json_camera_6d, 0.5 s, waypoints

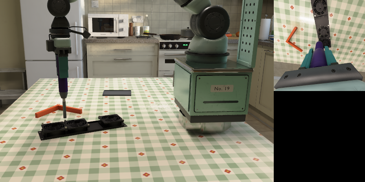R -258 -62 993, -1 97 25, 43 23 -87, 37. Camera 400, 1 -97 -25
{"arm": {"position": [-0.258, -0.062, 0.993], "rotation": [0.903, -0.099, 0.419, 0.430, 0.233, -0.872], "gripper": 0.037}}

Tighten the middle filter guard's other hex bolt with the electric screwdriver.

{"arm": {"position": [-0.258, -0.054, 0.996], "rotation": [0.903, -0.097, 0.419, 0.430, 0.233, -0.872], "gripper": 0.027}}
